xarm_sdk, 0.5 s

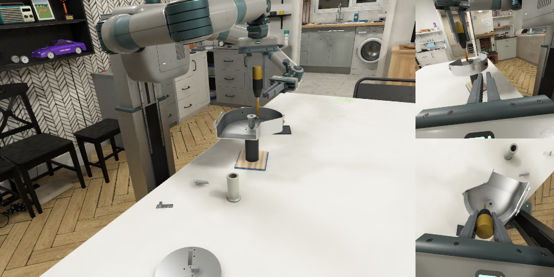R 512 -5 302, -1 1 -100, -88 -47 0, 36. L 458 219 200, -17 -97 -15, -98 17 0, 10. Base. Camera 925 -927 563, -52 74 -42, 83 55 -8
right.set_servo_cartesian([512.0, -5.1, 302.4, -179.9, 0.9, -62.2])
right.set_gripper_position(240)
left.set_servo_cartesian([458.1, 218.9, 200.3, 178.3, -81.3, -98.2])
left.set_gripper_position(67)
base.move(0.0, 0.0, 0.0)

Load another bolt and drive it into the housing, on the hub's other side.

right.set_servo_cartesian([511.5, -5.9, 282.3, -180.0, 0.9, -62.7])
right.set_gripper_position(1)
left.set_servo_cartesian([458.0, 219.0, 200.4, 178.6, -81.2, -98.5])
